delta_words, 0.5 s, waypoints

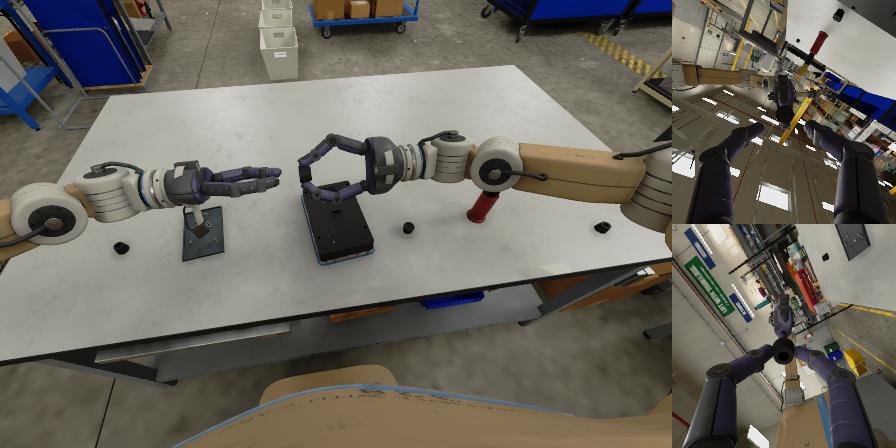R -43 307 321, -99 0 -16, 9 85 -52, 20, tips 0 -19 146, 0 18 146. L -103 306 312, 99 0 15, -13 51 85, 46, tips 0 32 146, 0 -31 146. Base. Head -8 54. Camera 577, 0 81 59, 100 0 0

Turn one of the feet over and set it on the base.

R right 18 down 24 away 4 tipnear 22 cw 4 tipright 18 close 15t500509496i500488496 L left 76 up 2 near 19 tipleft 14 open 1t500500500i500500500 B500500500
